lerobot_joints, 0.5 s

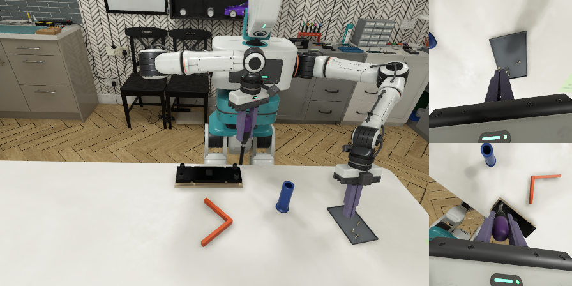R joints 106 25 -86 107 -73 96 54, 378 -57 236, 1 0 -100, 50 -87 0, 31. L joints 103 46 -120 92 85 -57 54, 571 279 66, 30 0 -96, -11 99 -3, 3. Torso joints 311. Base. Camera 1098 -203 718, -81 5 -58, 3 100 4
{"right_j1.pos": 106.3, "right_j2.pos": 24.6, "right_j3.pos": -85.9, "right_j4.pos": 107.3, "right_j5.pos": -72.6, "right_j6.pos": 95.8, "right_j7.pos": 54.0, "right_grip.pos": 24, "left_j1.pos": 102.9, "left_j2.pos": 46.5, "left_j3.pos": -119.9, "left_j4.pos": 92.2, "left_j5.pos": 85.4, "left_j6.pos": -57.0, "left_j7.pos": 54.5, "left_grip.pos": 2, "t1.pos": 310.7, "forward.pos": 0.0, "left.pos": 0.0, "turn_left.pos": 0.0}

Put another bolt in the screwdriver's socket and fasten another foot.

{"right_j1.pos": 103.2, "right_j2.pos": 20.1, "right_j3.pos": -80.8, "right_j4.pos": 104.5, "right_j5.pos": -74.4, "right_j6.pos": 99.9, "right_j7.pos": 6.3, "right_grip.pos": 16, "left_j1.pos": 100.0, "left_j2.pos": 57.2, "left_j3.pos": -114.7, "left_j4.pos": 108.7, "left_j5.pos": 89.4, "left_j6.pos": -47.7, "left_j7.pos": 87.6, "left_grip.pos": 0, "t1.pos": 315.1, "forward.pos": 0.0, "left.pos": 0.0, "turn_left.pos": 0.0}
